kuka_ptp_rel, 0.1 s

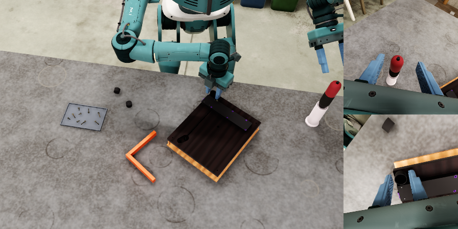R joints 83 17 -81 95 -97 97 -58, 436 -12 826, 0 1 -100, 70 71 0, 31. L joints 87 69 -63 123 -127 86 61, 514 327 1027, 80 18 -58, 21 -98 -1, 62. Torso joints 257. Base. Camera 1157 -229 1830, -54 5 -84, 9 100 0

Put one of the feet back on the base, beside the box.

R: GRIP(36.2)
